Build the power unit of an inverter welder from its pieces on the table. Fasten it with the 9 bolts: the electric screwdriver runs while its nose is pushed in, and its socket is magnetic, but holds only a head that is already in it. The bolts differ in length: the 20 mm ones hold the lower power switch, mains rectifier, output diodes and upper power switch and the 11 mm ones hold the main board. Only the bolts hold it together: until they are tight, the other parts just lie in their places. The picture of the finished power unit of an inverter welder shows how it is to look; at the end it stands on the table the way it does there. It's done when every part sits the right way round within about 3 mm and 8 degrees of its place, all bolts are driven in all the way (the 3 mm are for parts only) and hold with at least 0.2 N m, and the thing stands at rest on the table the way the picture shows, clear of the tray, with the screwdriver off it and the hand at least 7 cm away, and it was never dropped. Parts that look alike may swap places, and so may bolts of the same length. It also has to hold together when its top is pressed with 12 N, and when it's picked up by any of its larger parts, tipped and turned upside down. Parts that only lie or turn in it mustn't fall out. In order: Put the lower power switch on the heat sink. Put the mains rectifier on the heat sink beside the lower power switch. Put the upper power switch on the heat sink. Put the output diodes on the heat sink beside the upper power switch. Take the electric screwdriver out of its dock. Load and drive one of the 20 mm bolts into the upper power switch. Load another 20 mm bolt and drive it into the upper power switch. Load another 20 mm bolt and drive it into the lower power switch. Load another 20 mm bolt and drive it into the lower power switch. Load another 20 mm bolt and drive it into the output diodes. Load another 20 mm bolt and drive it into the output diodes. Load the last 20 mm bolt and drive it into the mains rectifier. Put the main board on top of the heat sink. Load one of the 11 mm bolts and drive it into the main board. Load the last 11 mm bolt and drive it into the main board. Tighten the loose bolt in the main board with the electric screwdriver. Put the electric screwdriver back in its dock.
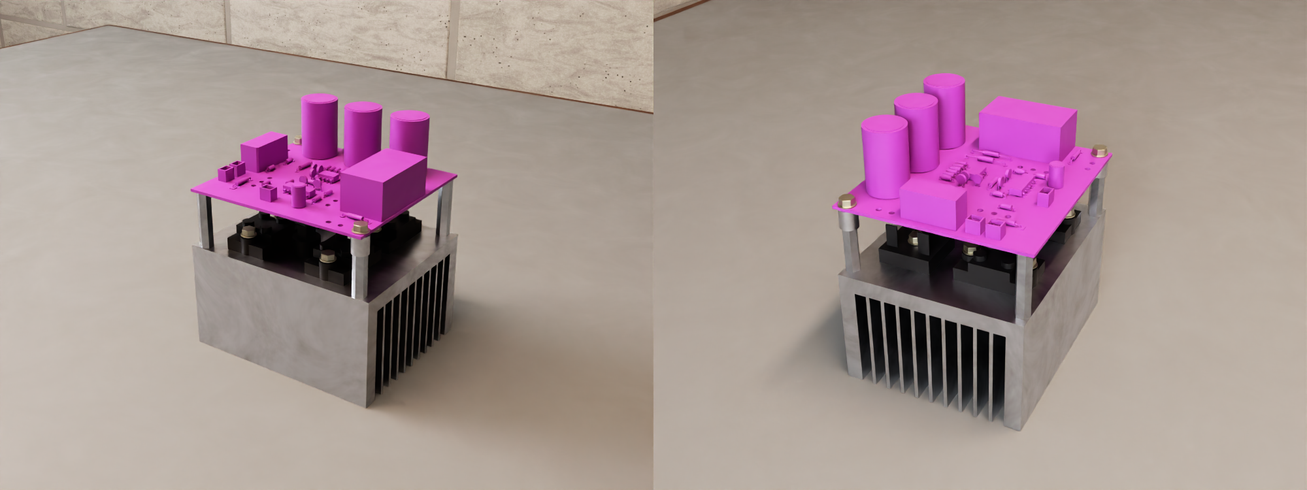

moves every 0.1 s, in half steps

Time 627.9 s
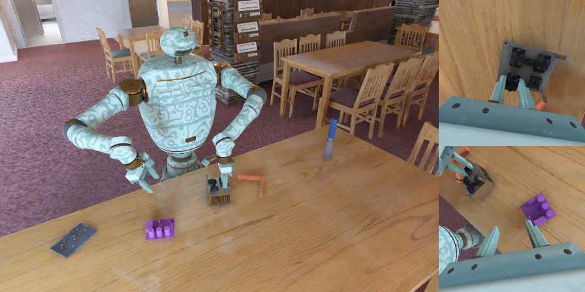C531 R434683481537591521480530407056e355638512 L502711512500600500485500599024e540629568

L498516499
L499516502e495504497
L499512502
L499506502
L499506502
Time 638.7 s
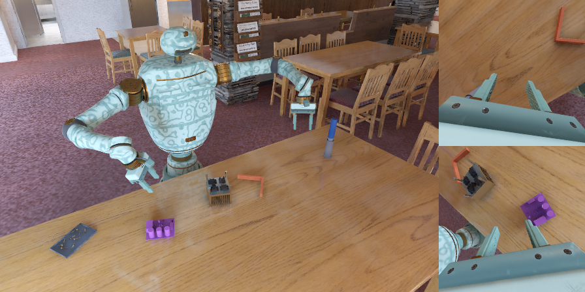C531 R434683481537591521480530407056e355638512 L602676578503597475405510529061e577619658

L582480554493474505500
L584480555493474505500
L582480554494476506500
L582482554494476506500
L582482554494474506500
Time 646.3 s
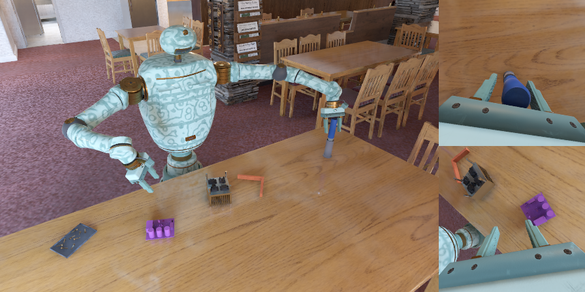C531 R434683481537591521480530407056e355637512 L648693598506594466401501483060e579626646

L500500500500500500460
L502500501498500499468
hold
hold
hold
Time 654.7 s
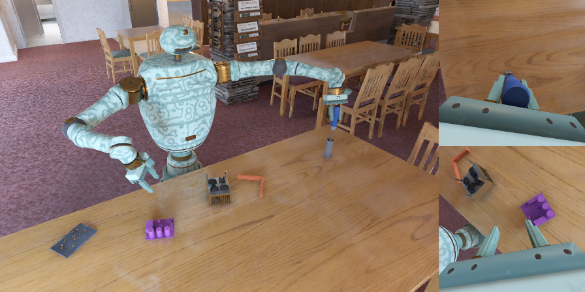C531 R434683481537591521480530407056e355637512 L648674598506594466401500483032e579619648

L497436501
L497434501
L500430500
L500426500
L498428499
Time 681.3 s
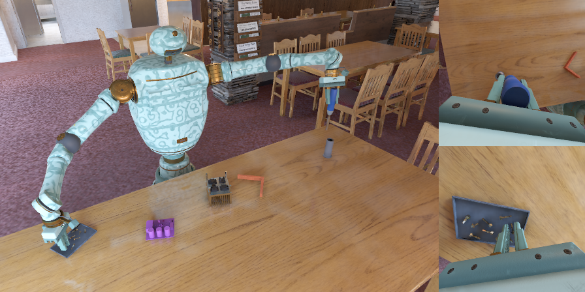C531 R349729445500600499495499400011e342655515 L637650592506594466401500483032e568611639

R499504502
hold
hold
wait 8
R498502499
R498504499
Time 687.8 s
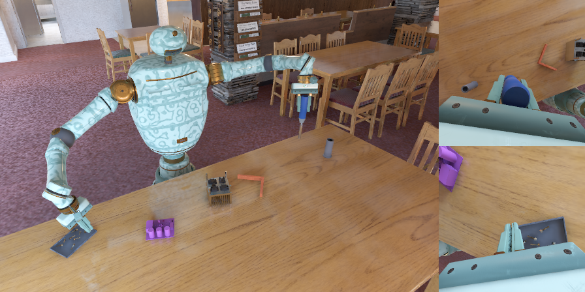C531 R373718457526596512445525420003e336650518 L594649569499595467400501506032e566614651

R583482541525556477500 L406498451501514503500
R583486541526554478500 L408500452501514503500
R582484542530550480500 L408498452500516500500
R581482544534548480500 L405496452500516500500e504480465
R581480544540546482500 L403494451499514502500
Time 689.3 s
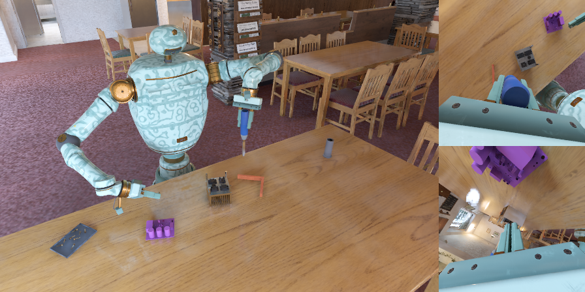C531 R437704489583548527447556564003e339659521 L522648530486595471409499542032e563599610

R578480540556522486500 L407494453497514501500
R577478542558520487500 L407494453497514501500
R576478541557520489500 L408494452497514501500
R575478538555520488500 L407496449497514501500
R571480536550518489500e533546514 L407496449497514501500
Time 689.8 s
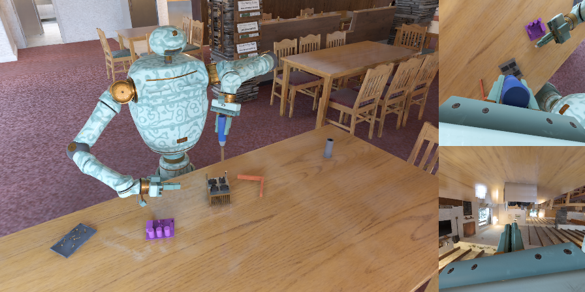C531 R457699499593523529466519592003e347669522 L498648517482594472415500553032e552596589

R565484531540514491500 L406494451497514501500
R559488525527510493500 L411494454497514501500
R550492517514506496500 L417494455497512501500e439496442
R539496513e528514500 L430496462499510502500
R526498510 L449496473497508501500
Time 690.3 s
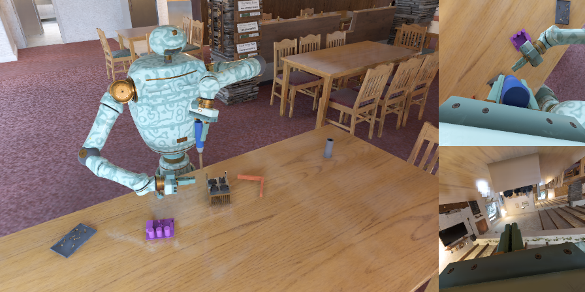C531 R472696505596512526474500597003e356676524 L476647505479594473422500563032e537595573

R515500506 L471500483
R506496501500500500500 L489494491499502502500
R501498503
hold
hold
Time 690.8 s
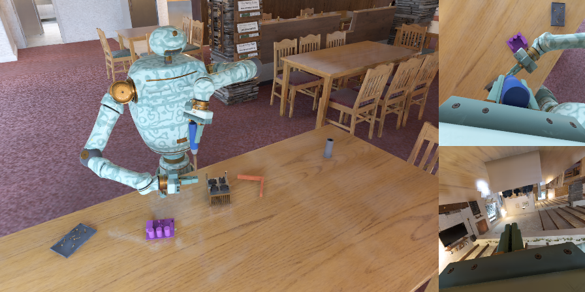C531 R474696505596512526474500597003e357677524 L472648503477594474424500564032e534596570

hold
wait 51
L499500502
L501504503
L500510504
L502518504
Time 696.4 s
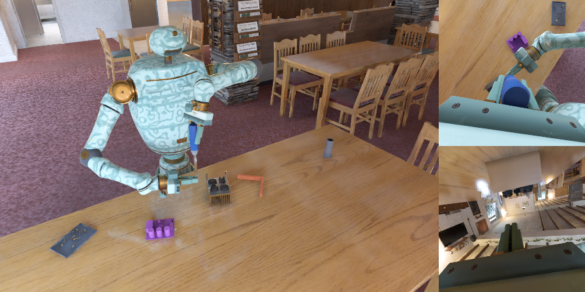C531 R474696505596512526474500597003e357677524 L472649503477594474424500565032e534597570

L502522504
L502520504
L501516503
L501512503
L499508502e500498500
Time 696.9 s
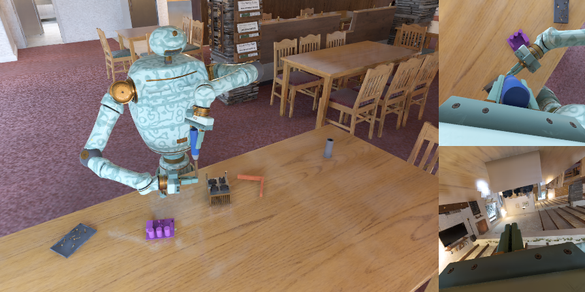C531 R474696505596512526474500597003e357677524 L473655504477594474424500564032e535600570

L499506502
L499506502
L499508502
L499508502
L501508503
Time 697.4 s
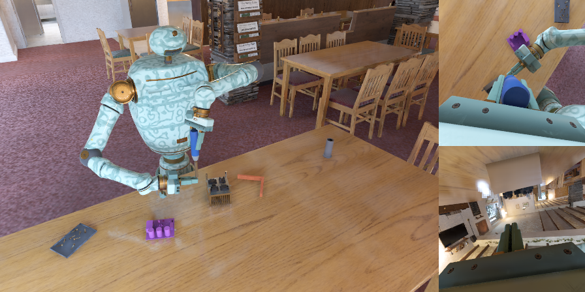C531 R474697505596513526474500597003e357677524 L472656504478594474423500564032e535600570

hold
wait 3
L499502502
L499498502
L499494502
hold
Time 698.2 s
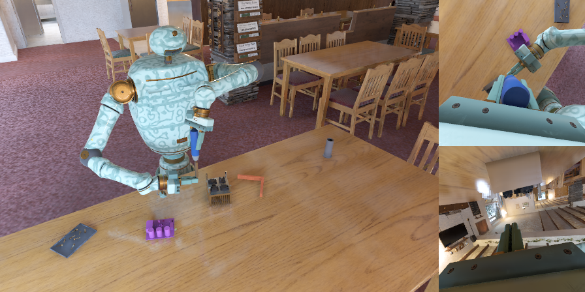C531 R474696505596512526474500597003e357677523 L473656504478594473424500564032e535600570

hold
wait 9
L499500502
L499502502
L499504502
L499506502
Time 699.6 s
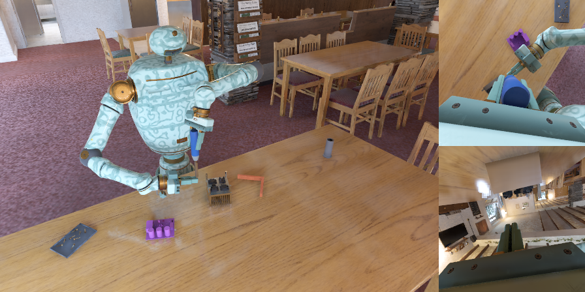C531 R474697505596513526474500597003e357677524 L472656504478594473424500564032e535600570

L499506502
L499506502
L499506502
hold
hold
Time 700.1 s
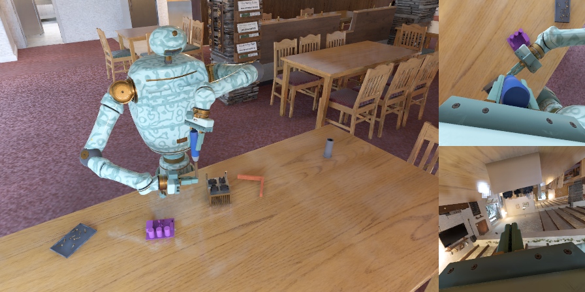C531 R474697505596513526474500597003e357677523 L472657504478594473423500564032e535600570

hold
hold
L499500502
L499496502
L499496502
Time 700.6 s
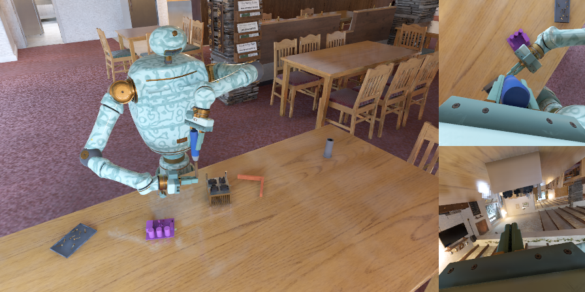C531 R474697505596512526474500597003e357677523 L472656504478594473424500564032e535600570

L499498502
L499498502
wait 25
R500498500500500500515
R500498500500500500510
hold
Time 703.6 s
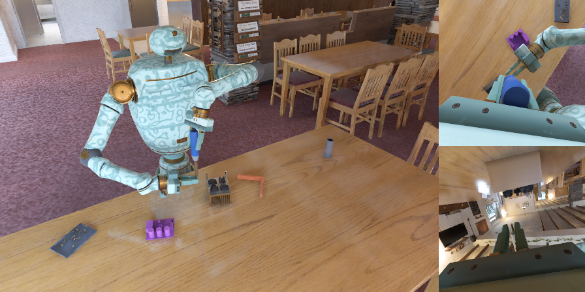C531 R474696505596512526474500597013e357677523 L472656504478594474424500564032e535600570

hold
L502496501
R493498500 L503494502
R482496499 L507494504
R469494494 L518496508
R458496489497498501500 L531500511
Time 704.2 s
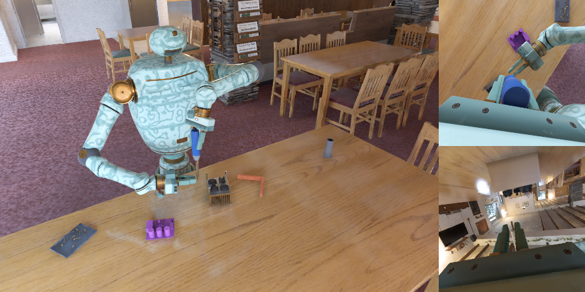C531 R470696504596512526474500597013e355676524 L474656504478594474424500564032e537600571

R445500483493498505500 L544508516
R436506475488496509500 L547514518
R424514468480494514500 L542520515499500497500
R417520459473492519500 L531522511
R413524455467490525500 L517526507
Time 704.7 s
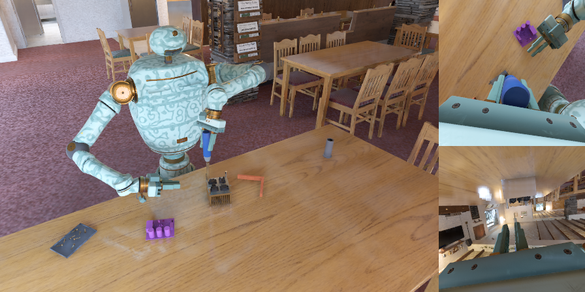C531 R453698497593525527470510595013e344667523 L485660508478594473424501565032e544603576

R413524450466490527500 L509530505
R412526449466490527500 L502530504
R410526448466488527500 L501526503
R409526450465486528500 L501518503
R411524451468484528500 L499510502
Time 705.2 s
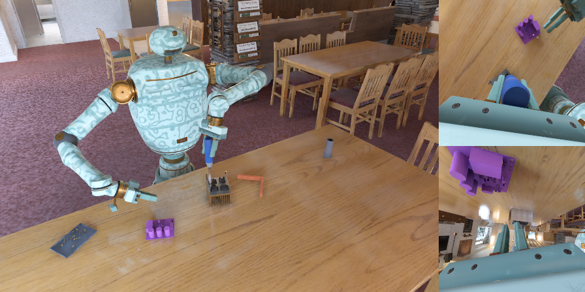C531 R429705484581555523456530585013e336655521 L486668508479594473424501565032e546608576

R411524451470482529500 L499502502
R411524451471480530500
R411524451471480530500
R409522450472478528500
R409524450474478529500
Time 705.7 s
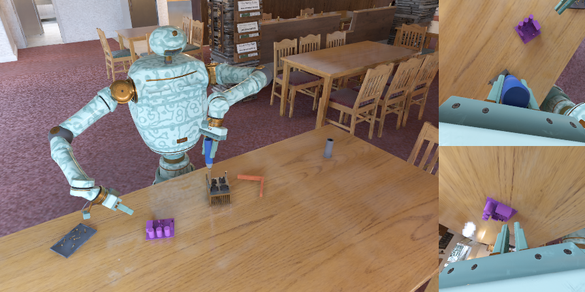C531 R406711470560578518434536566013e334649519 L486669508479594473424501564032e546608576

R408524452476478530500
R408524452476476530500
R406522451478474531500
R406520451479474532500
R408520452481474533500
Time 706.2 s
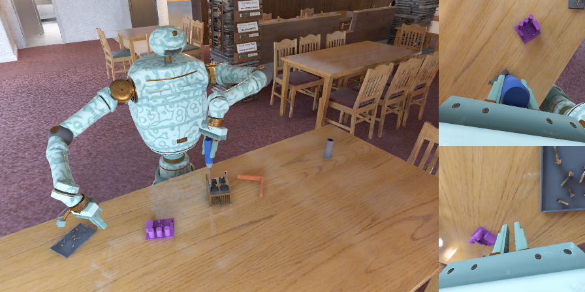C531 R381717457534594511413526542013e336647516 L486668508479594473424501564032e546608576

R408520452483472534500
R409520450484472532500
R416518454485476530500
R426516460487478527500
R448512470491484520500
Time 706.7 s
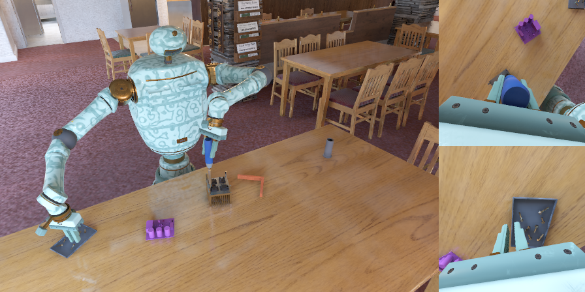C531 R359722445506600503402505519013e341649513 L486668508479594473424501564032e546608576

R468508479492490514500
R484504491
R497500498
hold
hold
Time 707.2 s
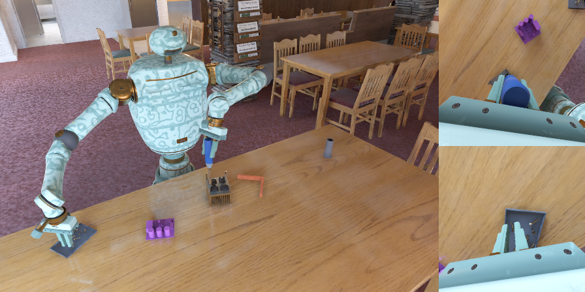C531 R354723443500600500401500515013e343650512 L486668508479594473424501564032e546608576

R502500501500498500500
hold
hold
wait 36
L501500503
L501502503
